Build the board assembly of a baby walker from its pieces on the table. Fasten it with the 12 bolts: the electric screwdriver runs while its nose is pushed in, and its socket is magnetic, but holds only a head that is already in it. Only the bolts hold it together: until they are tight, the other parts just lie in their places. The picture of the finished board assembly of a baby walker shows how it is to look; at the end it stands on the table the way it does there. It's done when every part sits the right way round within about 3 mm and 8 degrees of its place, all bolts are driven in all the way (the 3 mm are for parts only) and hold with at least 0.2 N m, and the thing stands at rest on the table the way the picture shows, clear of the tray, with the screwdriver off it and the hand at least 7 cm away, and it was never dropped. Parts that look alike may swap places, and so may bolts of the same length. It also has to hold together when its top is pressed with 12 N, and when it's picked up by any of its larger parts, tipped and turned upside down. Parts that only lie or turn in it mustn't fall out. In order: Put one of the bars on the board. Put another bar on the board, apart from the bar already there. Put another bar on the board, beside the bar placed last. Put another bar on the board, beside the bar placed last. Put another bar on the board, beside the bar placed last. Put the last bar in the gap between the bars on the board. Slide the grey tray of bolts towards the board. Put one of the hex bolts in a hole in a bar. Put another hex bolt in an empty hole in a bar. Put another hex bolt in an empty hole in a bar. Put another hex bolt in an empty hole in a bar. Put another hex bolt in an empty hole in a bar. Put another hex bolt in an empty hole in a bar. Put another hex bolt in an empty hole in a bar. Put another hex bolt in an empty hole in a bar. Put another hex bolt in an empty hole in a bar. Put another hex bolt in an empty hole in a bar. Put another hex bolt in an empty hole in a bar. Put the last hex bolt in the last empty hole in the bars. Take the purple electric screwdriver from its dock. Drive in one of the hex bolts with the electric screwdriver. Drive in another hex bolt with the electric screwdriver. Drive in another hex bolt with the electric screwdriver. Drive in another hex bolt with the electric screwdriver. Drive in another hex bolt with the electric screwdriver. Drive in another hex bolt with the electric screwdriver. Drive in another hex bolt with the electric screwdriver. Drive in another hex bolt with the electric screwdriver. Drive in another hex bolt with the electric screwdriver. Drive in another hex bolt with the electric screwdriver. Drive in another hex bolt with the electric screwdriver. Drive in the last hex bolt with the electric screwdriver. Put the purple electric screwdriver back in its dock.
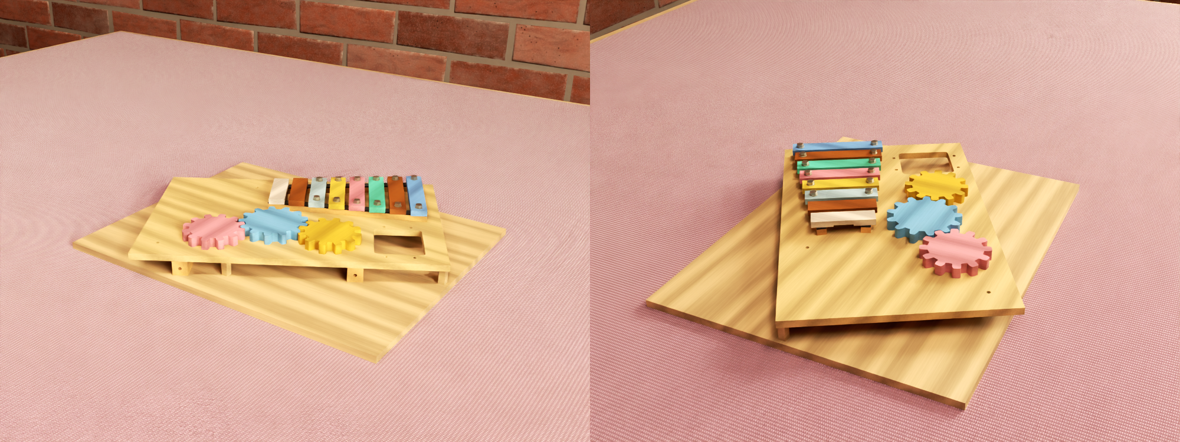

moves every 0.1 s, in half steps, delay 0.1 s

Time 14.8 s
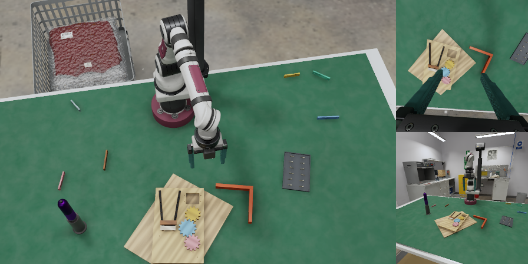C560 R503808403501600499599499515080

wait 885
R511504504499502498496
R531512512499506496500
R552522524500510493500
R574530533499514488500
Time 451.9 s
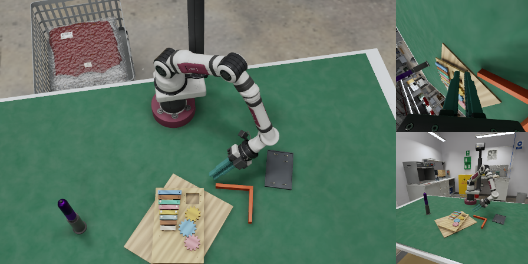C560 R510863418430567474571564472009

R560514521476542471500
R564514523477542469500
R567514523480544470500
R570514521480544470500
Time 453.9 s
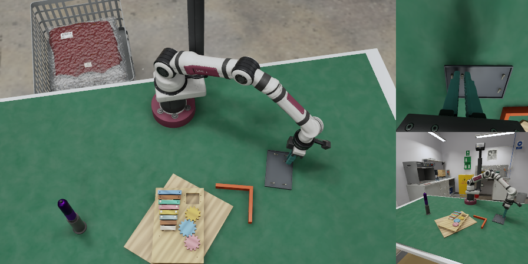C560 R578873437487599503476500403009

hold
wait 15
R502500499
hold
R502504499
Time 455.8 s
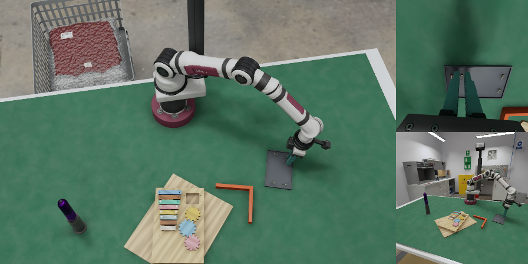C560 R578873437488599503476500403009

R500508500
R500508500
R500508500
R500508500
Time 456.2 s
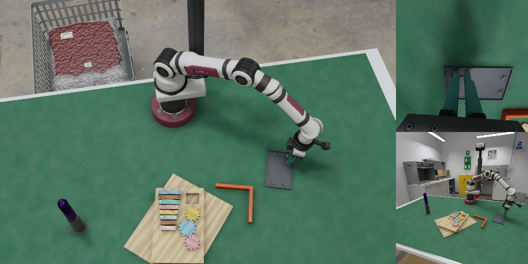C560 R578874437488599503476500403009

R500506500
R500504500
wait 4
R500502500500500500491
hold
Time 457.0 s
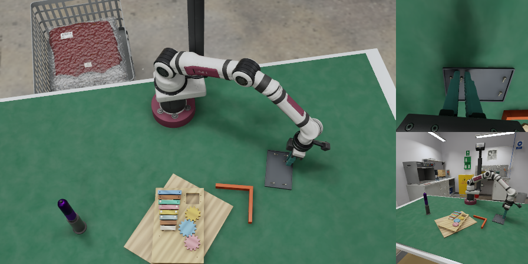C560 R578875437488599503476500403009

hold
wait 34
R498492501500498500500
R494478499500496503500
R481472491502482509500
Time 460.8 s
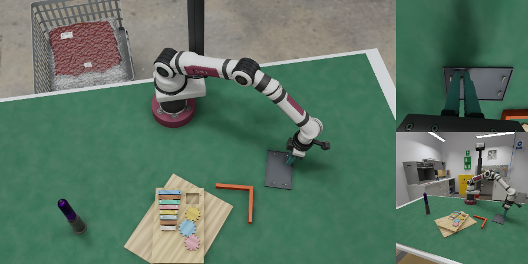C560 R578874437487599503477500403006

R463476480502462516500
R452484476503452520500
R449490475503450525500
R448492476506450525500
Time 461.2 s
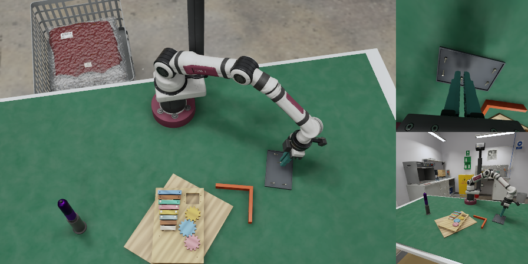C560 R570869433476597499505500400006

R448492476507448527500
R448492476509448526500
R448494476512450526500
R449494478515452527500
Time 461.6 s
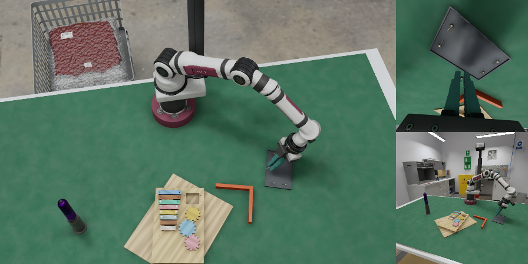C560 R559868428461592492541510410006

R449494478515452527500
R448492476515452527500
R448492476517452527500
R449494478520454527500
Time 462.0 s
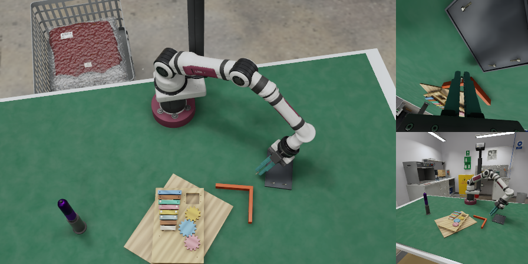C560 R548866423448584486567529432006

R450492480521454529500
R450492480521456529500
R449492478523456528500
R449492478524458529500
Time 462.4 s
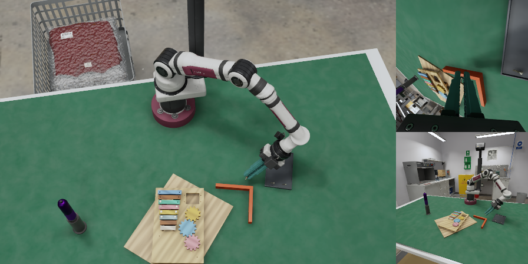C560 R537865418438576479577553463006

R450492480524458529500
R451494481527460530500
R451492481527460530500
R451492481530460530500
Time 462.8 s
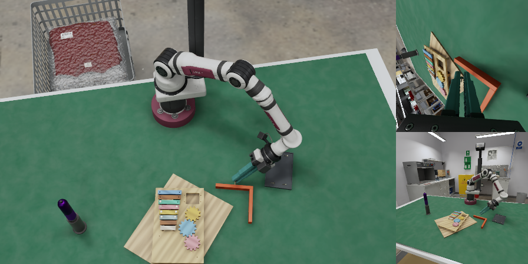C560 R526863414431567473569572499006

R453492480530462530500
R451492481529464533500
R454492482531464532500
R454492482531466532500
